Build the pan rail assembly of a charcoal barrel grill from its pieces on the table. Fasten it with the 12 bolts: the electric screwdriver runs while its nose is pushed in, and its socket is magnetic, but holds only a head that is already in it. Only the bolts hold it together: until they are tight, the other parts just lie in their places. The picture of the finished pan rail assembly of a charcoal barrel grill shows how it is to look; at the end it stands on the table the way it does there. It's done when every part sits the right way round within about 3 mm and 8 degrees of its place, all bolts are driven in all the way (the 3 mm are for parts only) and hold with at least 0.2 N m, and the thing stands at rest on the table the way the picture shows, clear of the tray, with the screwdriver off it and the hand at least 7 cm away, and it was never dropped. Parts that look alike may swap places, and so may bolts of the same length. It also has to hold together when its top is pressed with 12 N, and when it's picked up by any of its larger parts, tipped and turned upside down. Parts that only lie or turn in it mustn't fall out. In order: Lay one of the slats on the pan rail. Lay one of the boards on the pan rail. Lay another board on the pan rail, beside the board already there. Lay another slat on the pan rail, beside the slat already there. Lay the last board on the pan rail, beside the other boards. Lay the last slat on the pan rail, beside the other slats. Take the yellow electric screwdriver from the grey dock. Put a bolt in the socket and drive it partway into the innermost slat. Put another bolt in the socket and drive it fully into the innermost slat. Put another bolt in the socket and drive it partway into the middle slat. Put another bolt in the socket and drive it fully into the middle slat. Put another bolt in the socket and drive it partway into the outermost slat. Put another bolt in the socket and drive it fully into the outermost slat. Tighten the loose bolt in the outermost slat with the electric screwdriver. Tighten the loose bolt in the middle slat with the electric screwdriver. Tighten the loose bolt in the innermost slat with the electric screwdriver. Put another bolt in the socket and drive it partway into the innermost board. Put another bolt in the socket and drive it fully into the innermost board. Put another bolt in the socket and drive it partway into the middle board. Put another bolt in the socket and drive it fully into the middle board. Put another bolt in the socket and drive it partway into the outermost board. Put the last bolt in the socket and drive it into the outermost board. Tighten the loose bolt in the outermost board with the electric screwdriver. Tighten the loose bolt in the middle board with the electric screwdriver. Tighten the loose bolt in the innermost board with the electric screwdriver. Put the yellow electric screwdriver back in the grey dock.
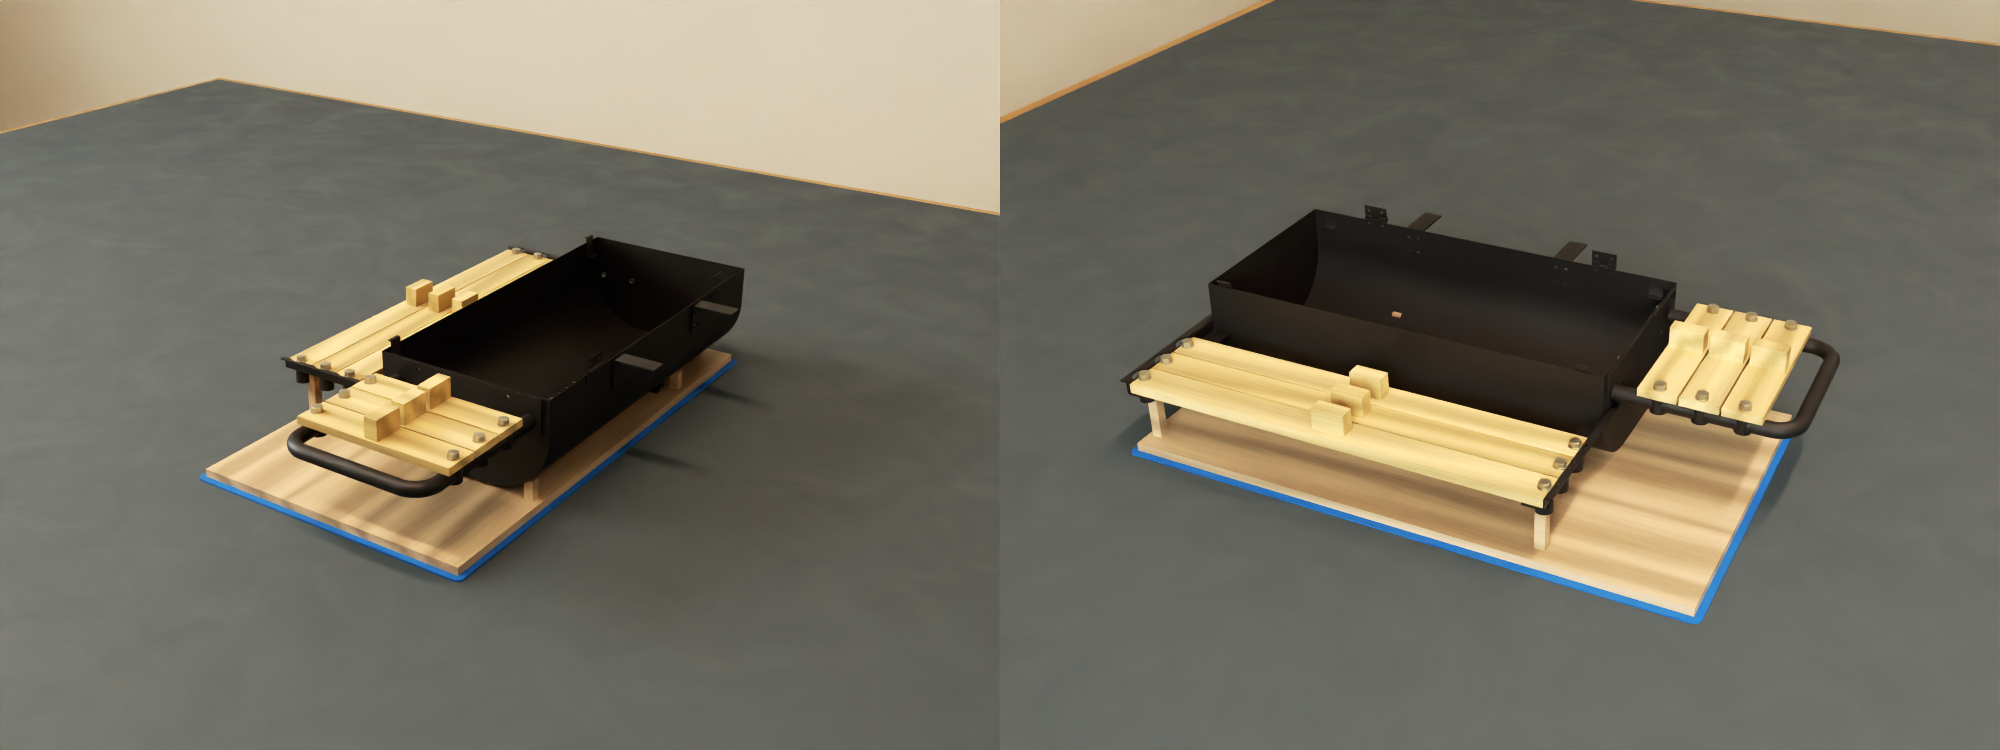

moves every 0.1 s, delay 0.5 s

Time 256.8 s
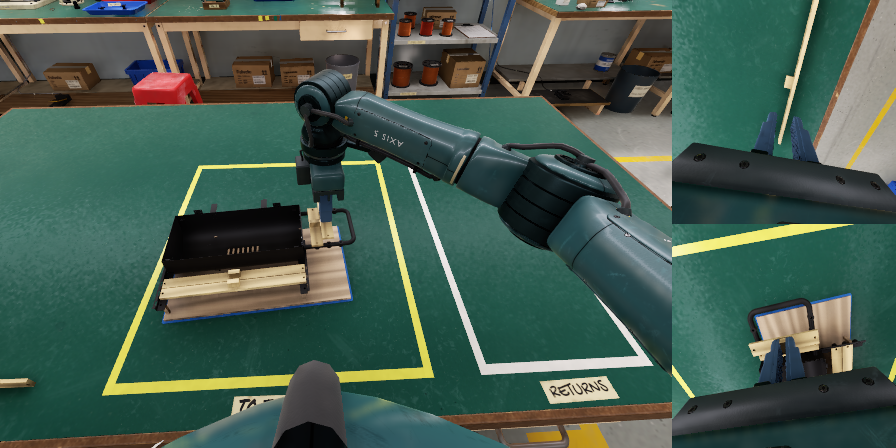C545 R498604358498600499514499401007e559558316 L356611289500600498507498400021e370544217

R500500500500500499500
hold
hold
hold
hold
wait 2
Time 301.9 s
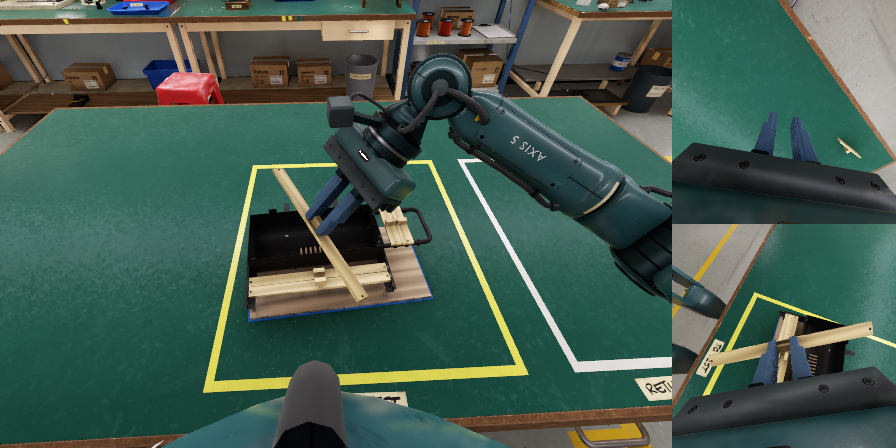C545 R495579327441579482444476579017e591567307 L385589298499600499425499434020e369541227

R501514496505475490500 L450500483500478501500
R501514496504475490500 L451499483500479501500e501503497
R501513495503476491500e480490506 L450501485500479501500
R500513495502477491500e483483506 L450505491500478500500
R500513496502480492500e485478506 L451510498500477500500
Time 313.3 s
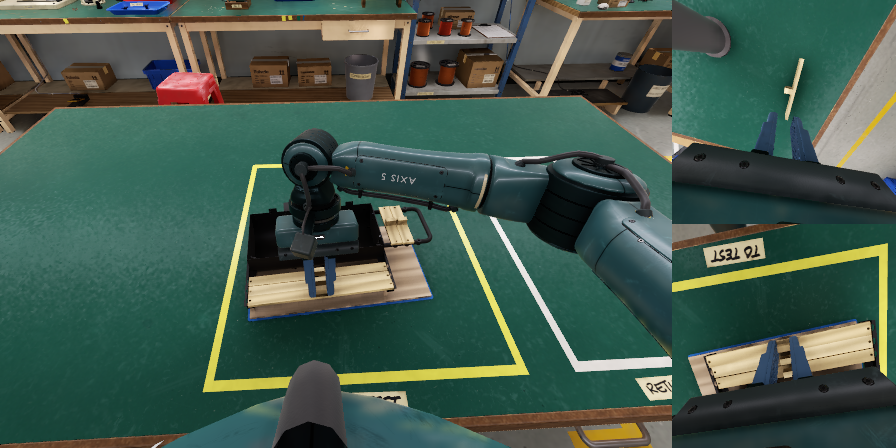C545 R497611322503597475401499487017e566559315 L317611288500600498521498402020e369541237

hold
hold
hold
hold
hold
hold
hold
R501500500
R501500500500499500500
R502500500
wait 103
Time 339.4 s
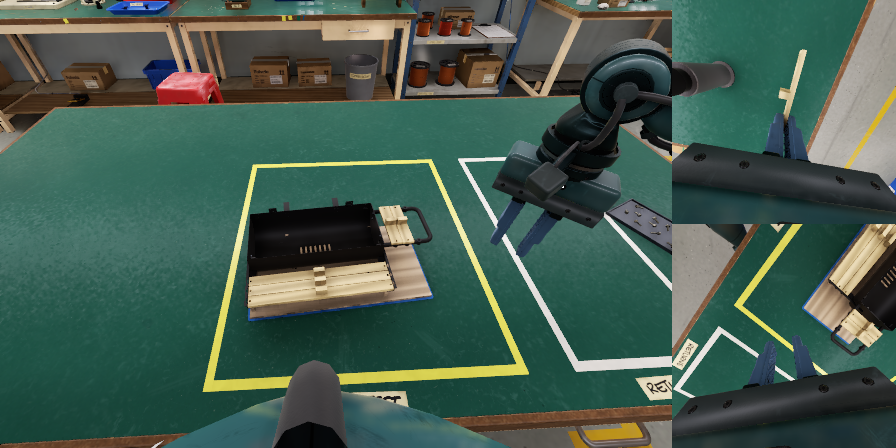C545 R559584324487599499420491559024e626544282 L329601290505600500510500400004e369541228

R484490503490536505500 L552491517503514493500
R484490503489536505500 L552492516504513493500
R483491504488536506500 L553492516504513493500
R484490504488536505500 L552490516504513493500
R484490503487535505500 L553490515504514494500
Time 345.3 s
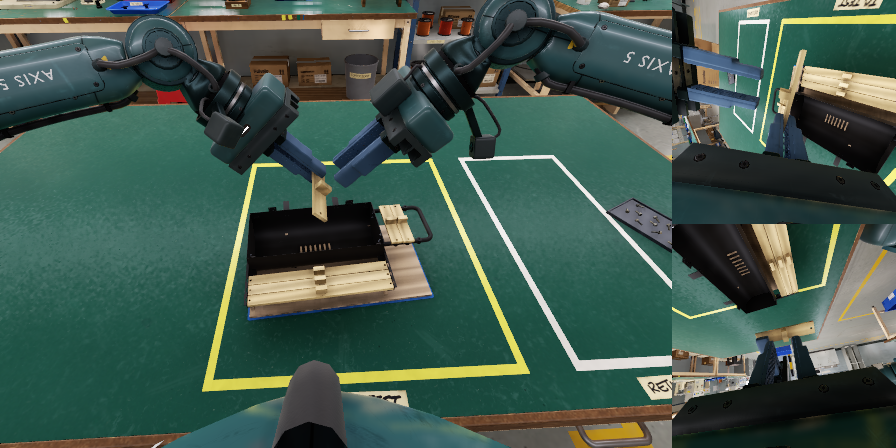C545 R504563333429570494507498400024e608534301 L496569341569572505428569492004e399533293

R497503500
hold
hold
R500500500500500500476 L500500500500500499500
hold
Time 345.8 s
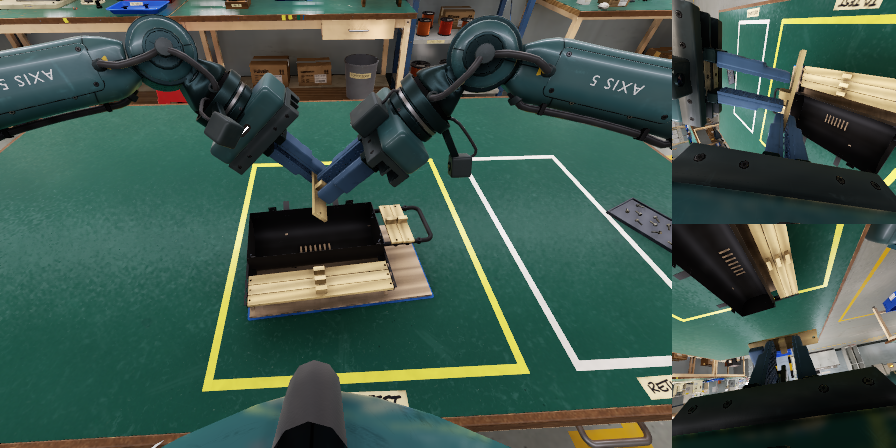C545 R499568332429570494507498400024e605536304 L496569341569572505428569492004e399533293

hold
hold
hold
hold
hold
hold
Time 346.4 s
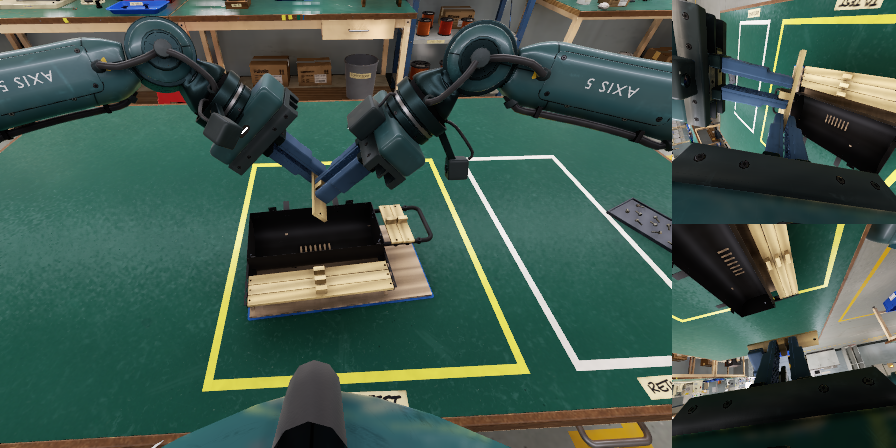C545 R498568332429570494507498400010e604536304 L496569341570572505429570492004e399533292

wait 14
L500500501500500500515
hold
L500500500
hold
L499499500
L494495500
L488489499
L481485498500500501500
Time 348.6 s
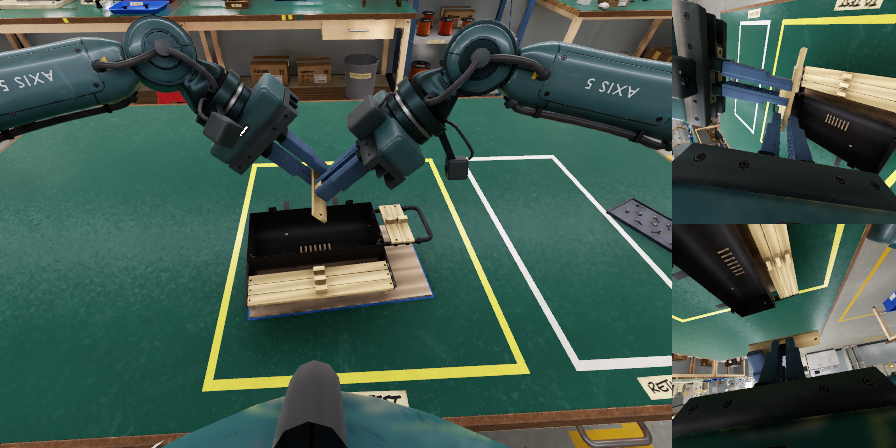C545 R498568332429570494507498400007e604536304 L496569341570572505429570493015e399533293

R500500501 L474485496500500503500
R506505505500500497500 L465496491500500508500e483489483
R514511510501499492500 L458510484499500512500
R525519516502498486500 L453519480499500516500
R534526522502498481500 L452523479499500517500
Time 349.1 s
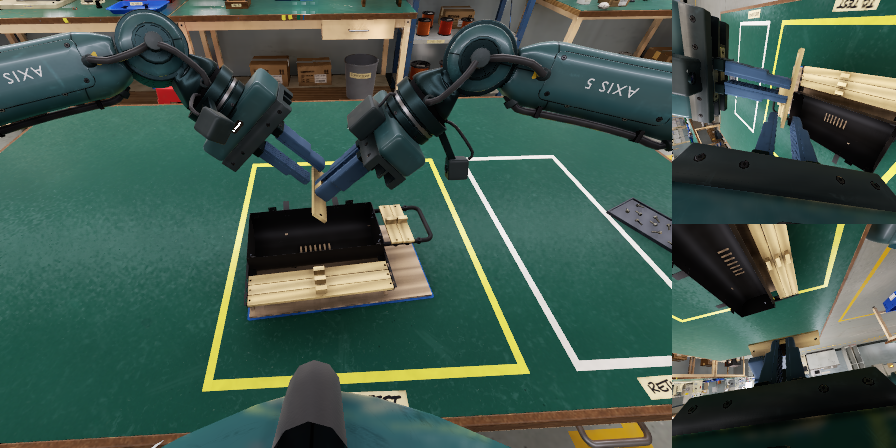C545 R498568332429570494507498400007e604536304 L494567340570572505429570492019e397533291

R541530526502498478500 L451522479499500517500e482495477
R543531528502498476500 L451522479498500518500
R543530529503498475500 L451521479498500518500
R543530529503498475500 L451521480499500518500
R544528528502498476500 L451521480499500517500
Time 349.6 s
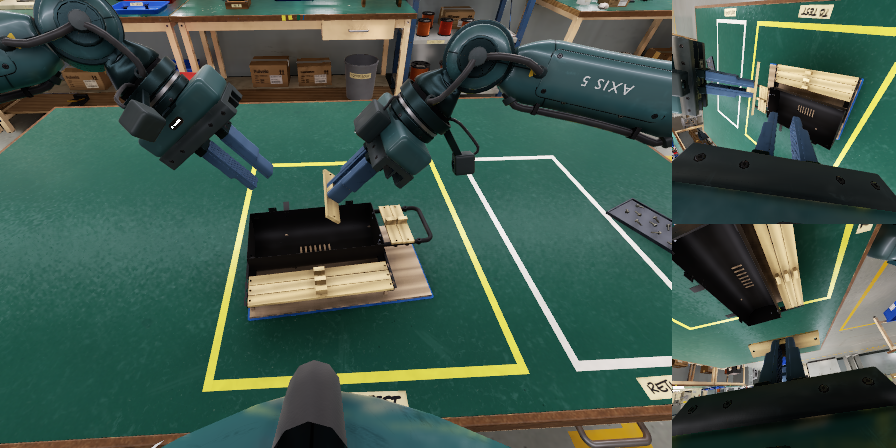C545 R504573336436577494508499400007e604536304 L475568334557582505419558492019e388529282

R542526526502498478500 L452521480499500517500
R532526520502499483500 L454520481498500517500e490502480
R520526512501499489500 L457519482499500516500
R509523505501499494500 L467514486499500513500
R503518502501500498500 L477509490499500509500
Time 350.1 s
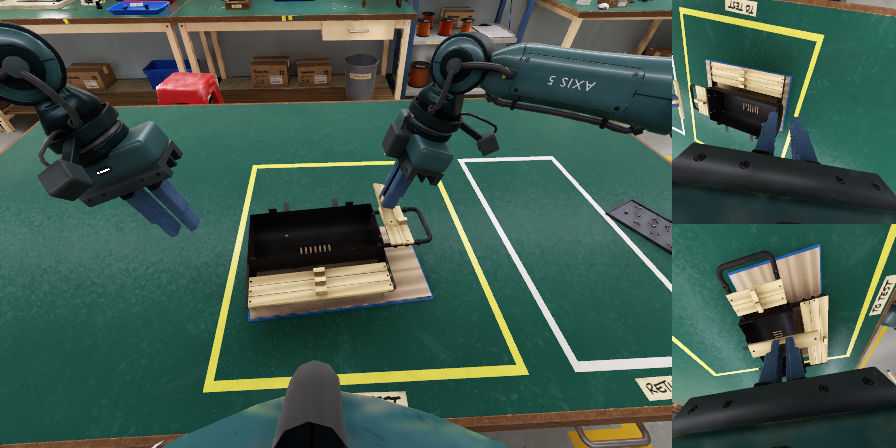C545 R525589351473596496512499401007e599533307 L450580323530595503405530491019e380529270

R500512500 L488505495
hold
hold
hold
hold
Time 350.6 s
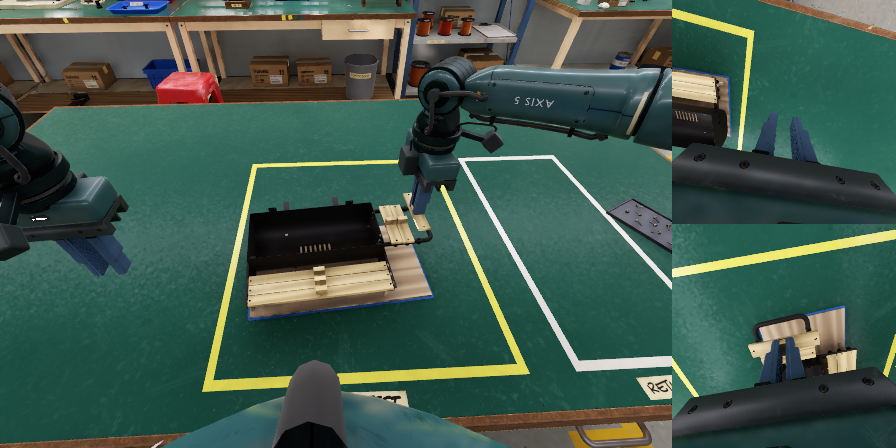C545 R539601359498600498514498401007e594535310 L428588313503600501401503490019e374531259

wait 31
R500501500
R500503501
R500505501500499500500
R499506501
R499506500
hold
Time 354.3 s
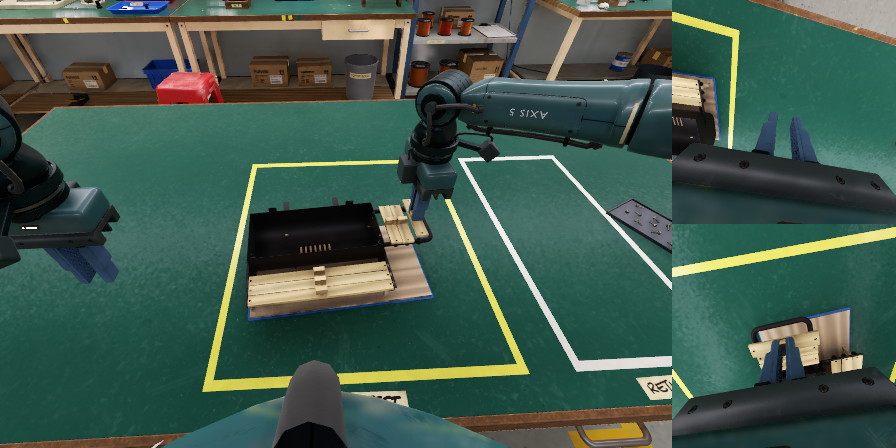C545 R539604359498600499514499401007e594536310 L425590312499600500400499490019e374532258

R500503500
R499502500
R499502500
R499501500
R500502500
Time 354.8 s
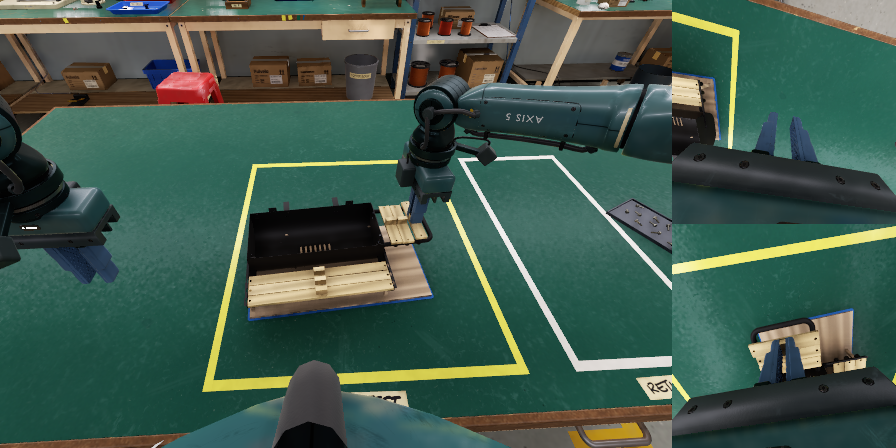C545 R539606360498600499515499401007e593537311 L425590312499600500400499490019e374532258

R500502500
R500503500
R500500500
hold
hold
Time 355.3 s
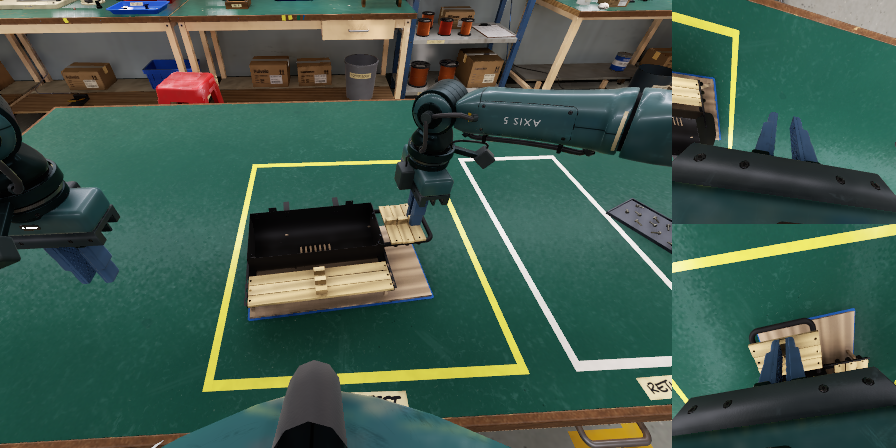C545 R539607360498600499515499401007e593538311 L425590312499600500400499490019e374532258

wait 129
R500500500500500500514
R500500500500500500510
hold
hold
R500496500 L500499500500500500540
R500488500 L500497500500500500540
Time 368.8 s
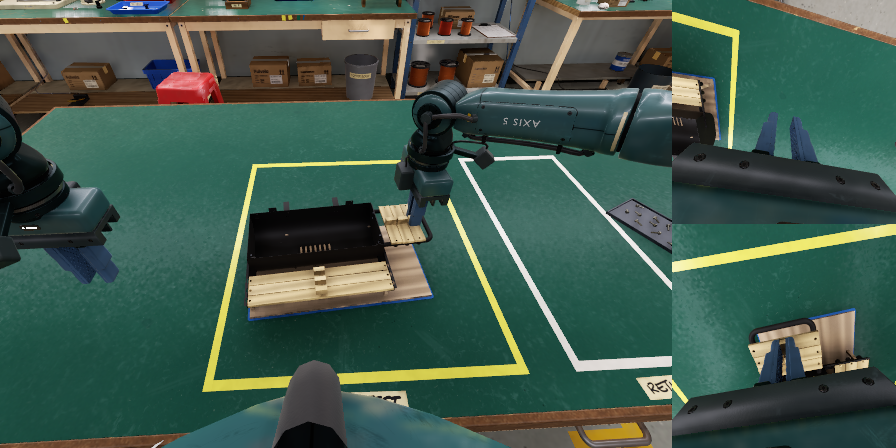C545 R539608360498600499515499401007e593538311 L425590312499600500400499490019e374532258

R503481496 L500494500500500500540
R510479488 L500493500500500500533
R519481478 L500491500
R527485469 L500488500
R531488464 L501485500
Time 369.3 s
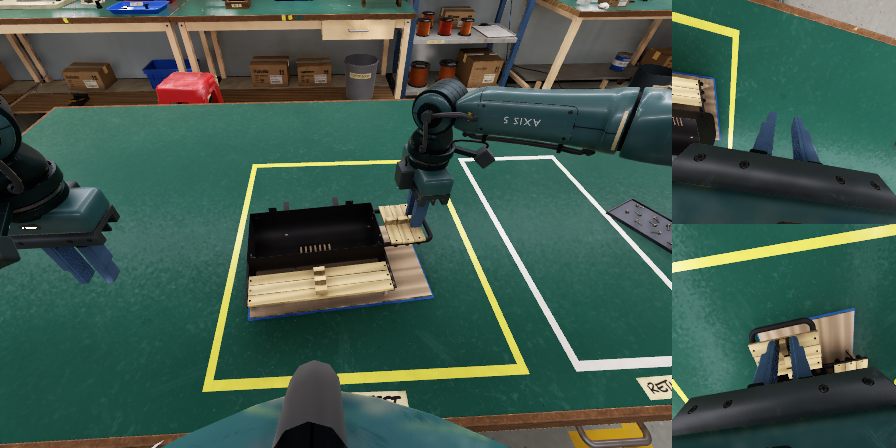C545 R539606360498600499515499401017e593538311 L425590312499600500400499490027e374532258

R533490463 L501483500
R533491463 L500483500
R533491462 L500485500
R531490463 L500487500
R530491464 L500490499
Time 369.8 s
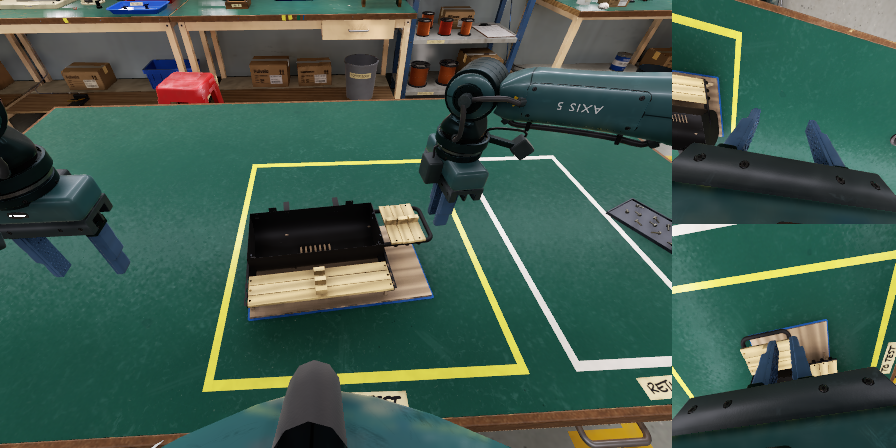C545 R548597350498600499515499401017e603533305 L425585312499600500400499490064e374531258

R525492471 L499492500
R518494479 L499494500
R510496489
L500499500
R501500499
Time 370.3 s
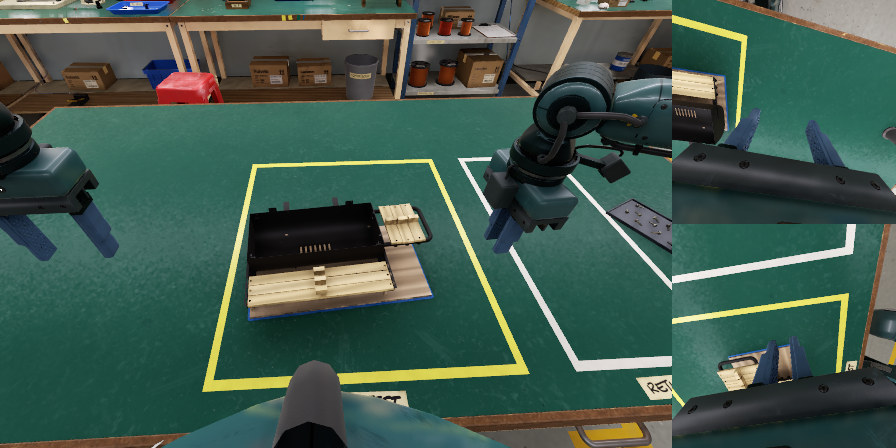C545 R564592331498600499515499401017e622532287 L425577312499600500400499490064e374529258

hold
hold
hold
hold
hold
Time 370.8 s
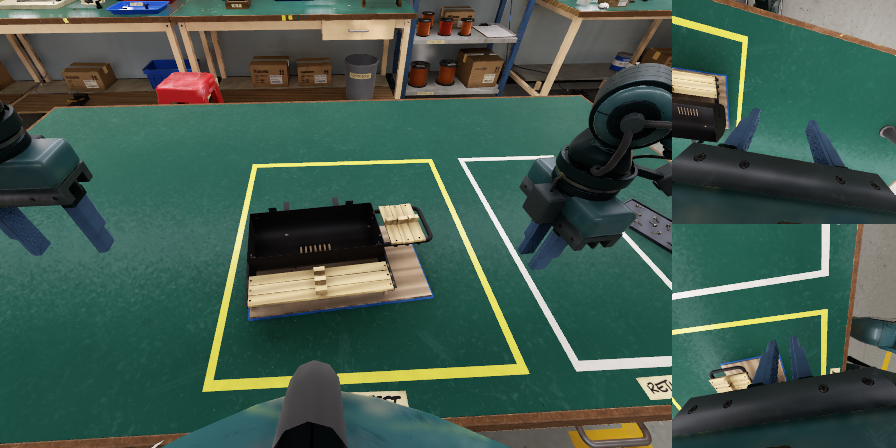C545 R571590323498600499515499401017e629534276 L425575312499600500400499490064e374528258

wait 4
L501500500500499499500
L504501500500497497500
L508501501500494494500
L512501501500491491500
L515500502499488488500
L519499503498484485500
L523497505497480482500
L526494506496477479500
L527491508494474477500
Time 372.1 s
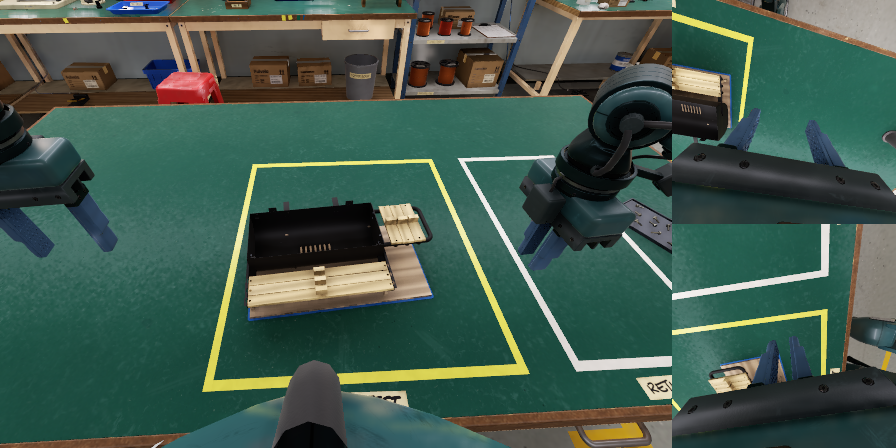C545 R571590323498600498515499401017e629534276 L426575312503600500401503486064e374528257

L527486511492471474500
L526481515489467471500
L523475519486465468500
L518469524483463466500
L510464529480461463500
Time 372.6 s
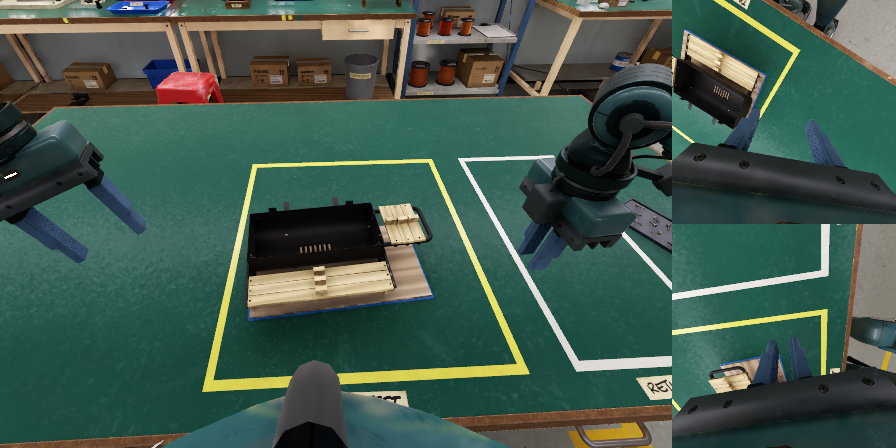C545 R571590323498600498515499401017e629534276 L437574314531595502415528456064e373531255

L501461534477459460500
L489459538474459457500
L476458542472459454500
L462460544471459451500
L448465544470460448500
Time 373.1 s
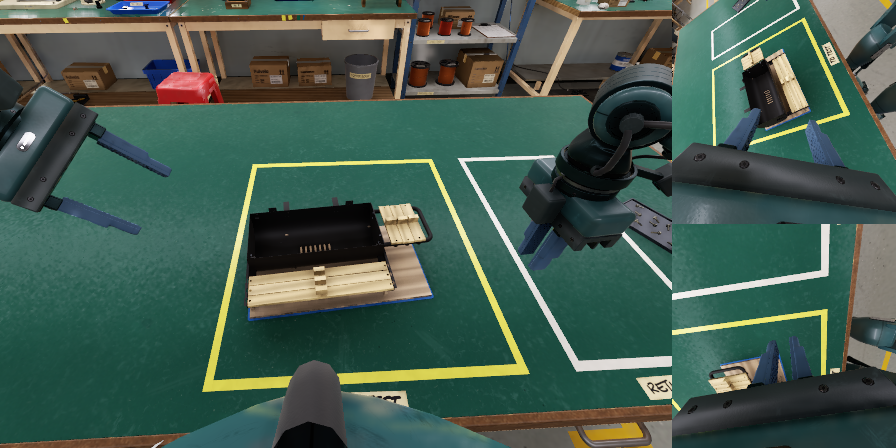C545 R571590323498600499515499401017e629534276 L450563323571569515476544413064e371535251

L433472542470461445500
L420481538471461442500
L409490531474461439500
L400497523478461438500
L396497515484461441500
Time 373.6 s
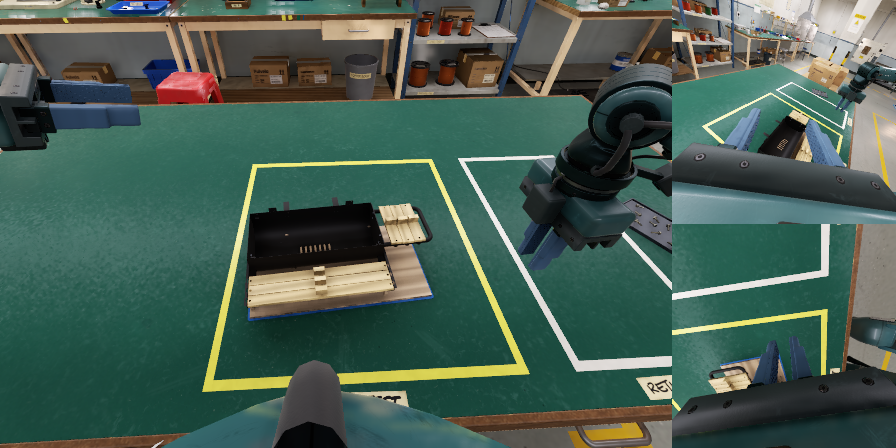C545 R571590323498600499515499401017e629534276 L441541344581520555558483420064e370538243

L400492507491461447500
L408491498495462453500
L417496490497464456500
L426504483497467457500
L437513477496469458500
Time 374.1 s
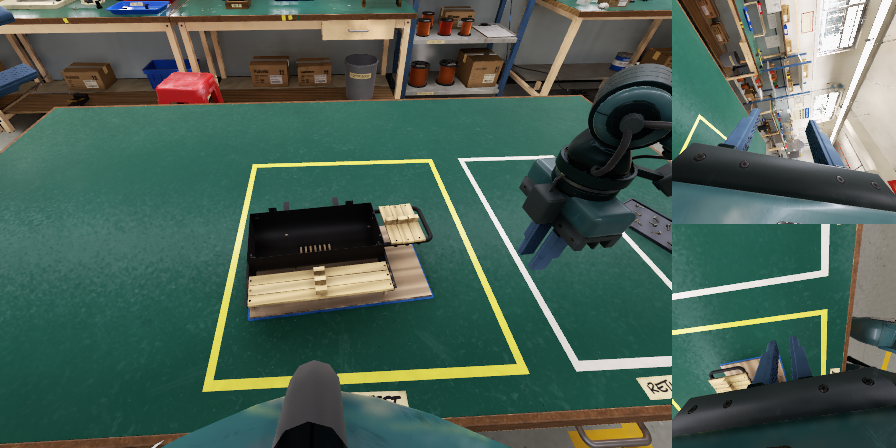C545 R571590323498600499515499401017e629534276 L397533361530494595524404486064e369540235

L450520473495471459500
L463524470495473461500
L474526469494475463500
L484526468493477465500
L494525469493480467500
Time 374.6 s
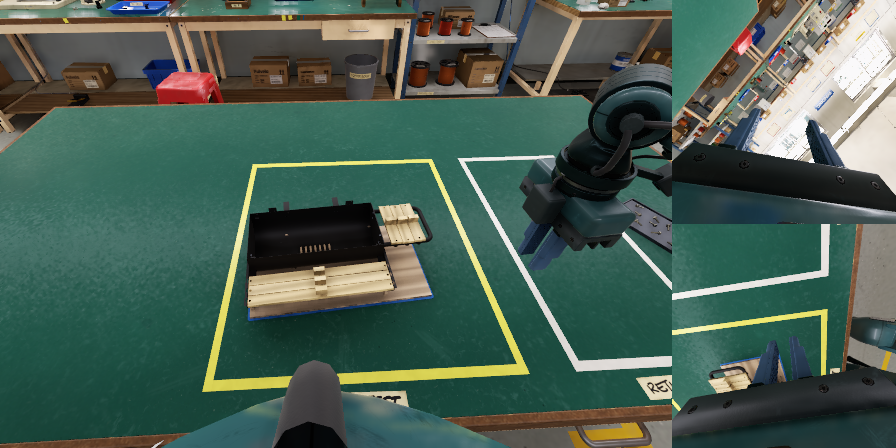C545 R571590323498600499515499401017e629534276 L351533358463507593446417485064e369539233

L501522470493482470500
L504519471492485474500
L504515472491488477500
L502512471491490481500
L500509472491493486500
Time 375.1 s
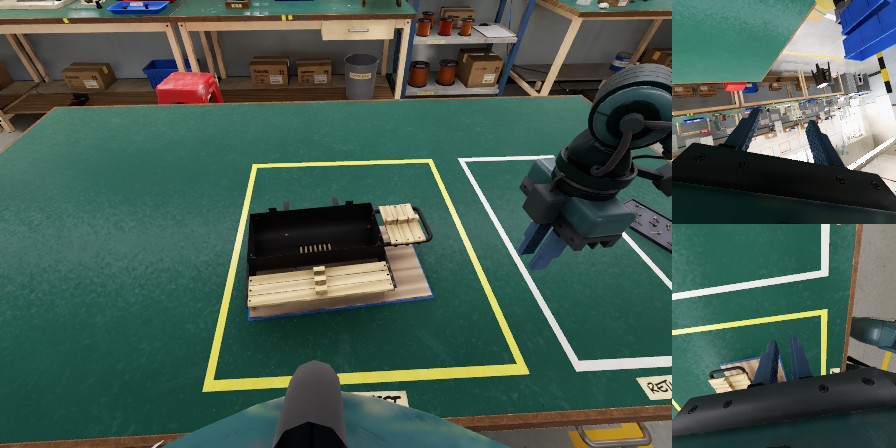C545 R571590323498600499515499401017e629534276 L333546342444550566417466456064e369539234

L498506473491495489500
L497504477492497492500
L497502482494498494500
L498501486496499495500
L499501491497499497500
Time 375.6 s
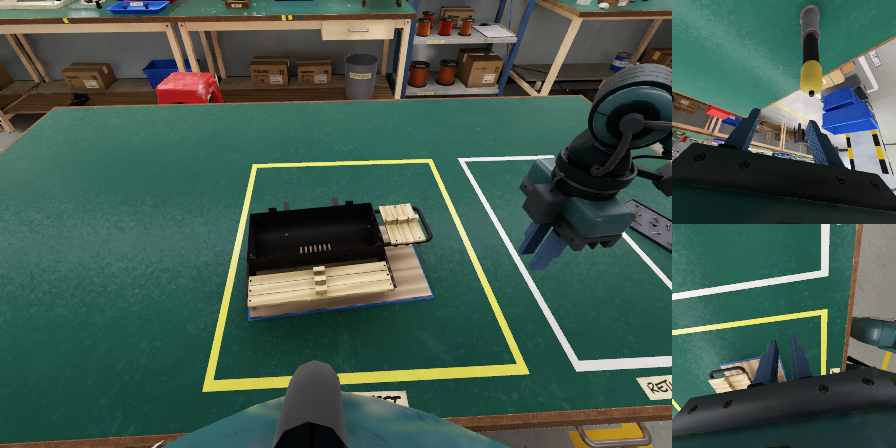C545 R571590323498600498515499401017e629534276 L335555326460580545422496437064e369538234

hold
hold
L500500500
hold
hold
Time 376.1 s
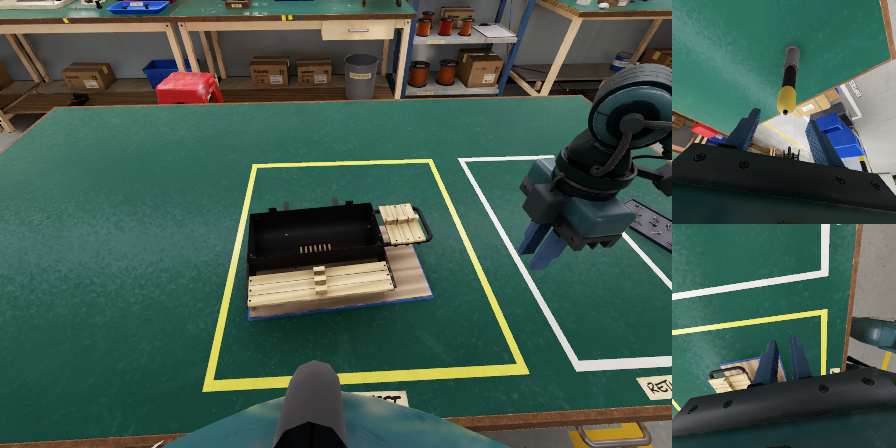C545 R571590323498600499515499401017e629534276 L335556315470590533425500433064e369538232

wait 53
L499505501
L496512504
L494519506
L493524508
L492526509
L492527509
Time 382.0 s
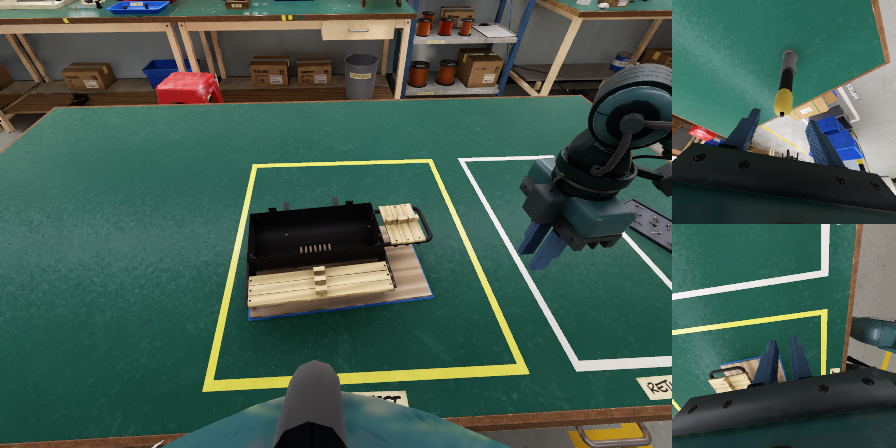C545 R571590323498600499515499401017e629534276 L334557314471590531426499433064e369538232

L493525509
L494524508
L496521507
L496517506
L496514504
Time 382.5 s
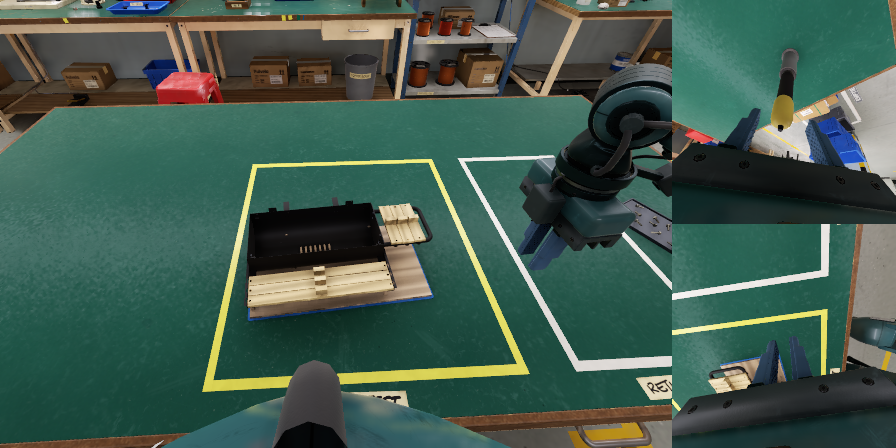C545 R571590323498600499515499401017e629534276 L331568318471590531426499433064e369539233

L495512504
L496509503
hold
hold
L500500500500500500460
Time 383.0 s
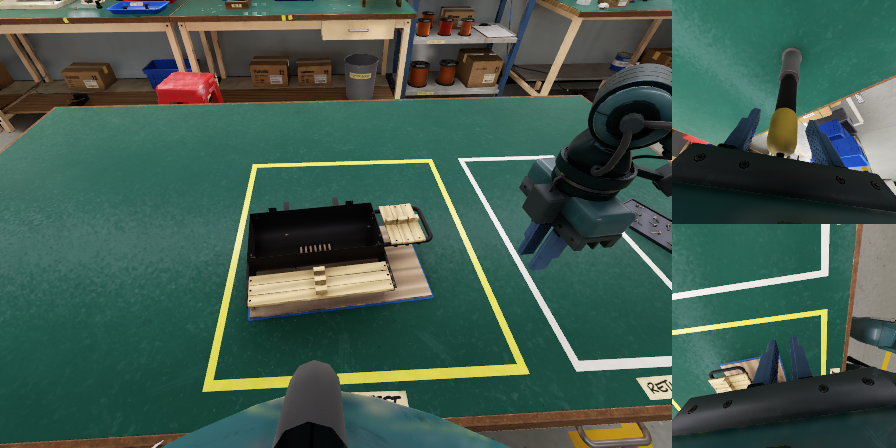C545 R571590323498600499515499401017e629534276 L328579322471590531426499433064e369540235

L500500500500500499460
L500500500500500499460
L500499500500500500460
L501499500500500500460
L500500500500500500463
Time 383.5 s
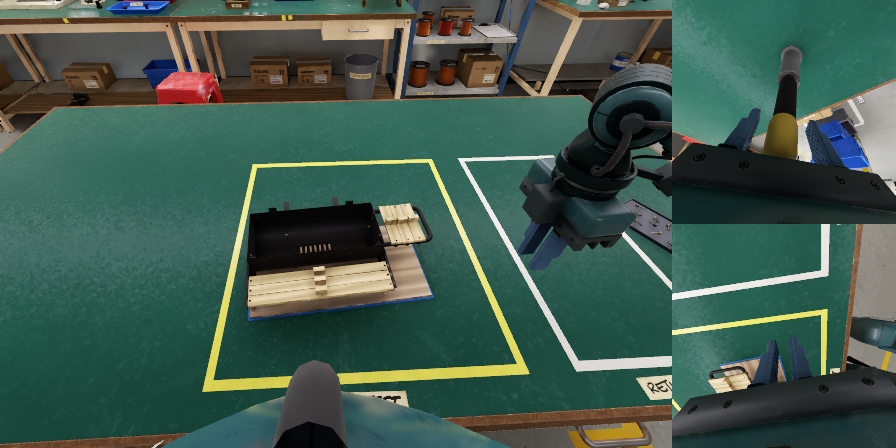C545 R571590323498600499515499401017e629534276 L327582323471590531426499433064e369540236

hold
hold
hold
hold
hold
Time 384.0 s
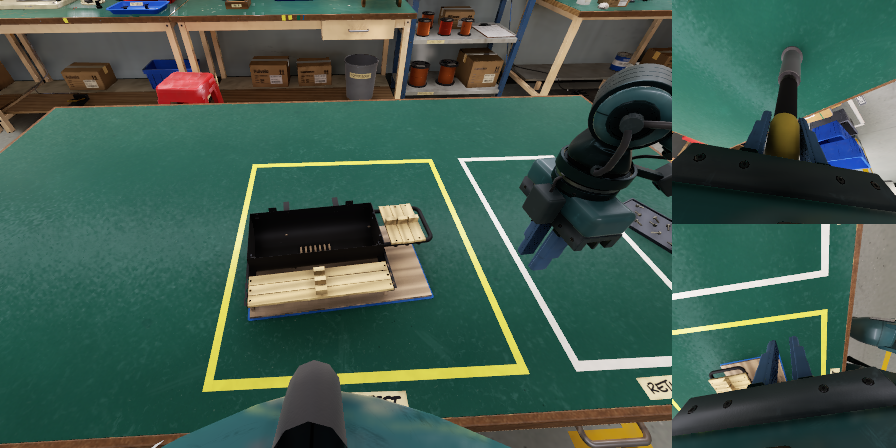C545 R571590323498600498515499401017e629534276 L327582323471591531426500433035e369540236

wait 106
L500493500
L500485501
L500473501
L501466501
L500463501
L501464501
L501465500
L503465500
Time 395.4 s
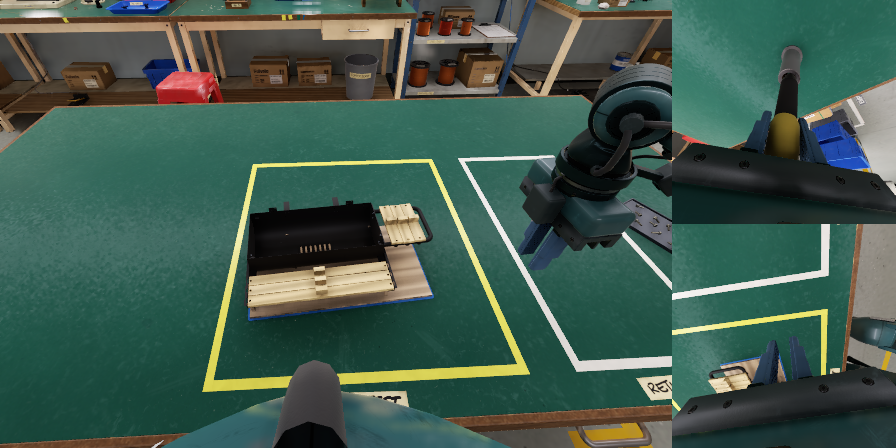C545 R571590323498600498515499401017e629534276 L327579323472591531426500433035e369540237

L514471499
L528480499
L541490499
L548497499
L552500498
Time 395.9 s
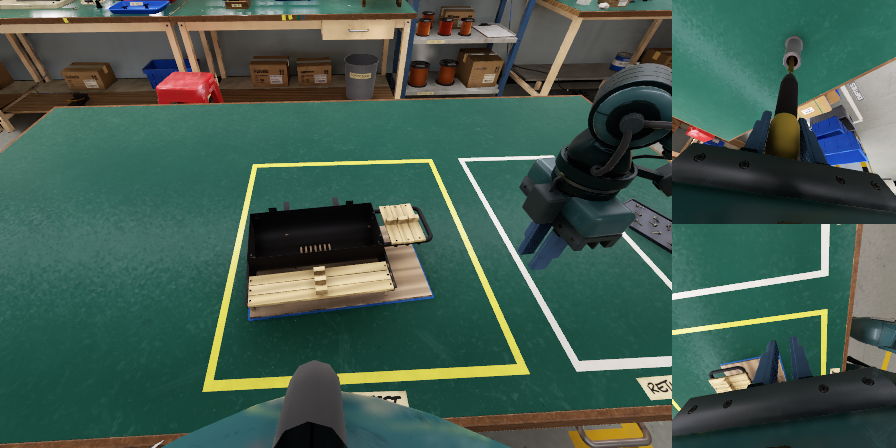C545 R571590323498600498515499401017e629534276 L327562323472591531426500433035e369538242

L553500497
L553498498
L553499499e501497503
L553499498
L554499497
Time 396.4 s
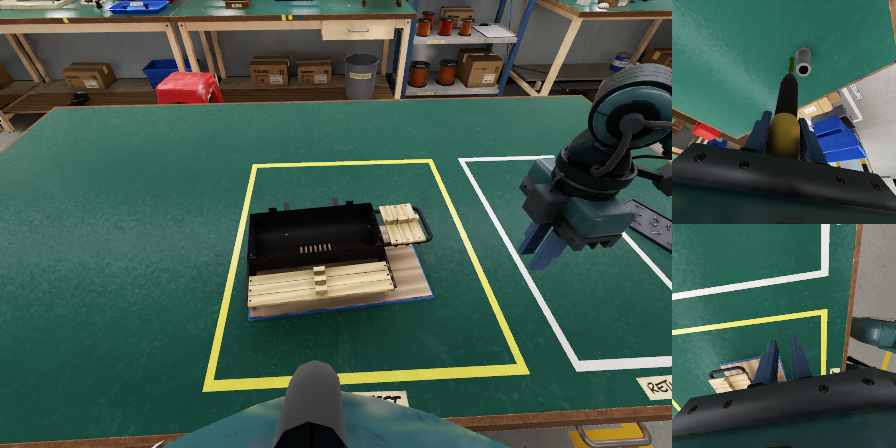C545 R571590323498600498515499401017e629534276 L343553323471590531426500433035e369538240

L555499496
L556499497
L556498498e505494524
Re500502501 L555498499
L555498498
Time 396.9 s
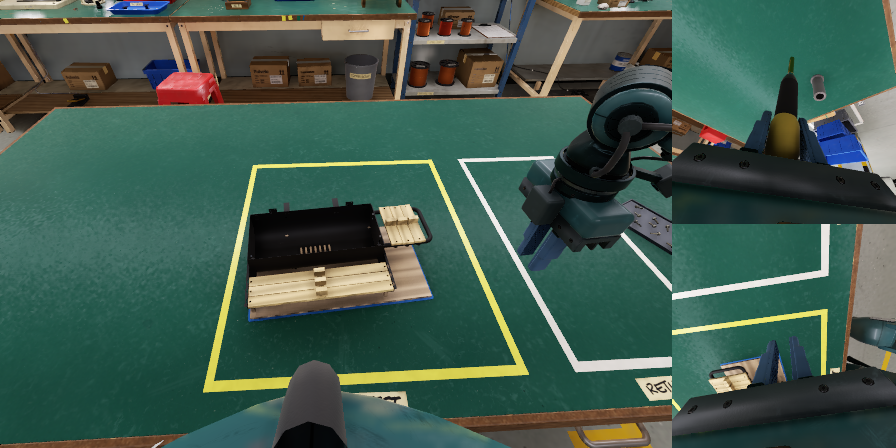C545 R571590323498600498515499401017e629534276 L370554322471590531426499433035e369538240

L553498498e512492534
L552497498e515484532
Re499499500 L553496498e517475530
L553496497e520469529
L554497498e524464528
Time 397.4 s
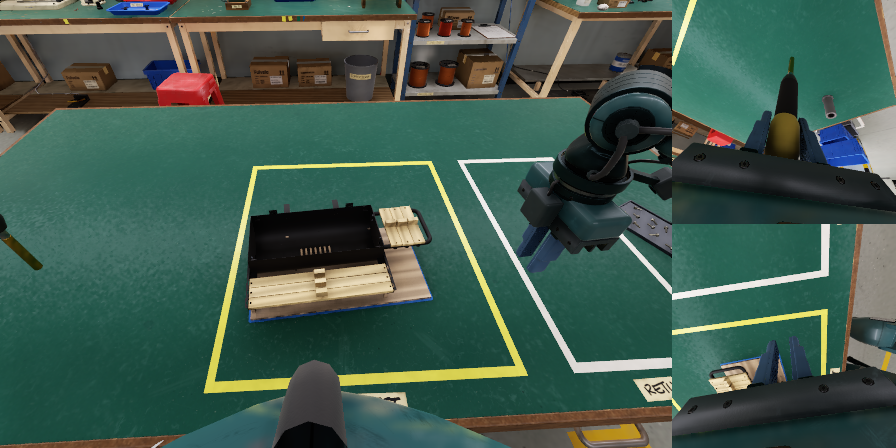C545 R571591323498600499515499401017e629535276 L398554321471590531426500433035e371537251

L554499498e529461526
L554499499e534459523
L552498499500500500500e536461521
L548498498
L536499499
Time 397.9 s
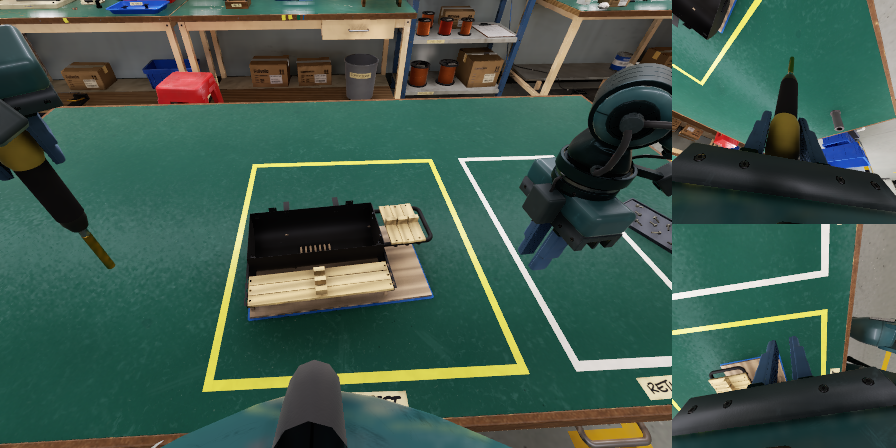C545 R571590323498600499515499401017e629534276 L425552320471591531426499433035e379526267

L523501500
L510502500
L504501500
hold
hold
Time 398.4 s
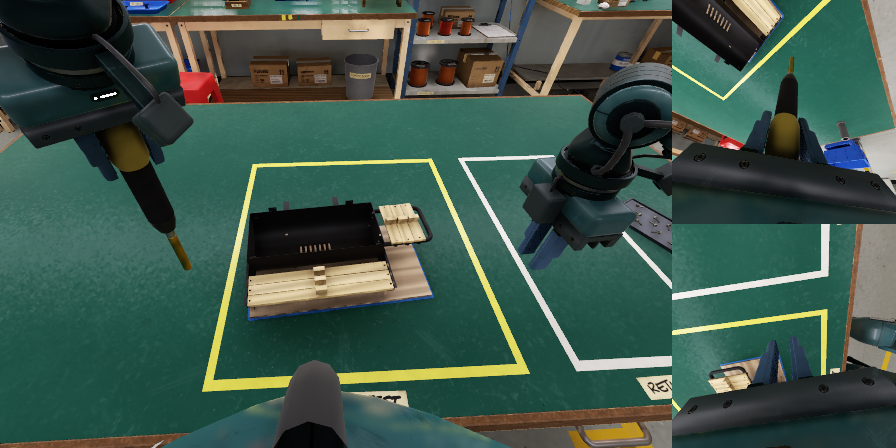C545 R571589323498600498515499401017e629534276 L452551320470590531426499432035e396506280

hold
hold
hold
hold
hold
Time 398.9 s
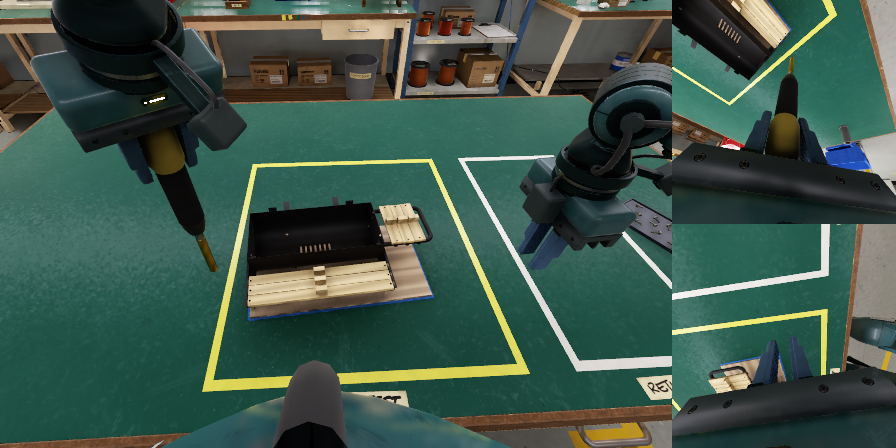C545 R571590323498600498515499401017e629534276 L459552320471591531426499433035e401505284

hold
B500498500
B500495500
B500491500
B500488500
B500484500
B500482500
B500479500
B499476500
B499473500
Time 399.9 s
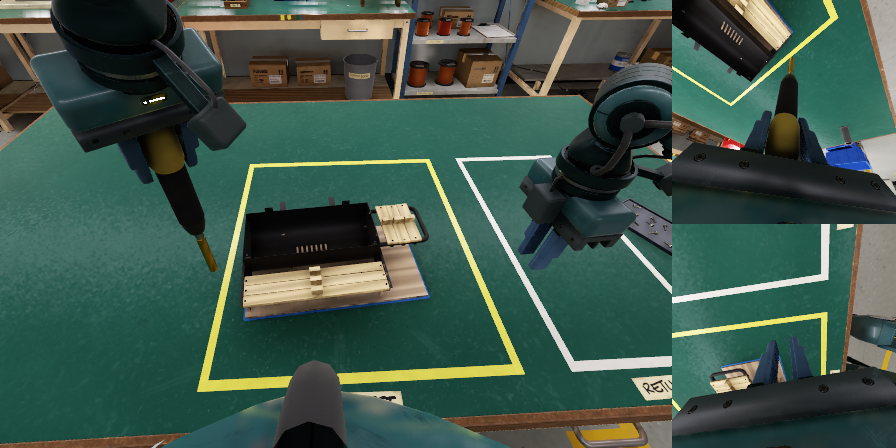C545 R571590323498600498515499401017e628534276 L459552320471591531426499433035e400505284

B499470500
B500468500
B500466500
B500465500
B500463500
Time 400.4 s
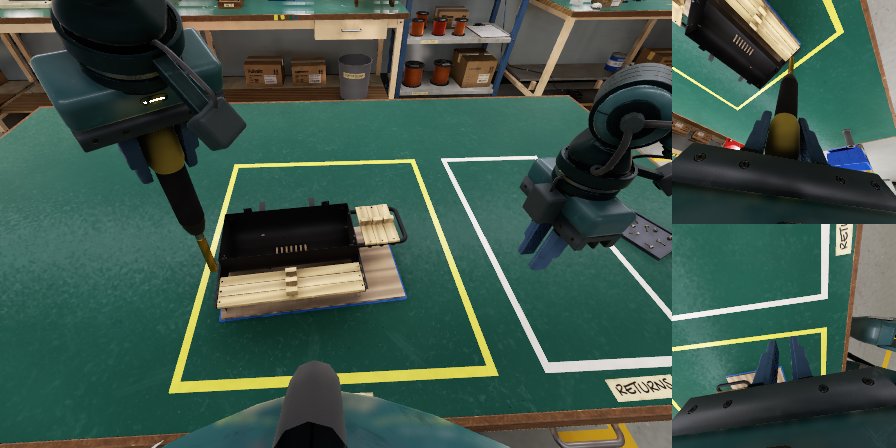C545 R571590323498600498515499401017e628534276 L459552320471591531426499433035e400505284

B499462500
B499460500
B499459499
B500459499
L500499500 B500459500
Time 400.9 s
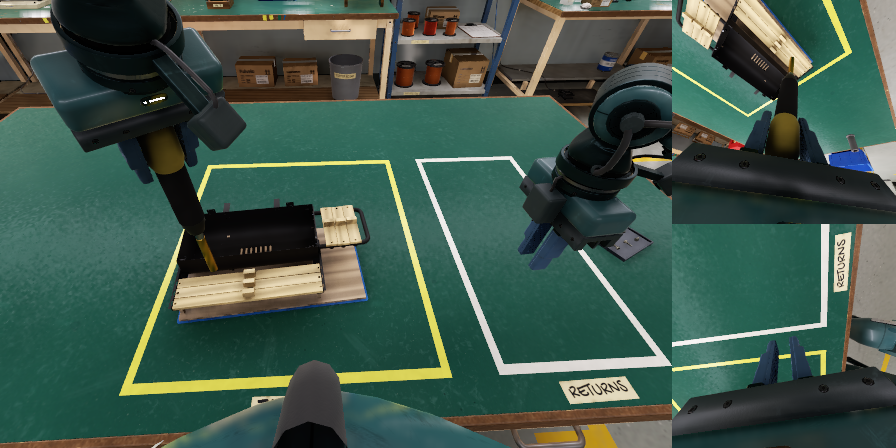C545 R571590323498600498515499401017e627534276 L459552320471591531426499433035e399505284

B500459500
B499459500
B499460500
B500461500
B500462500
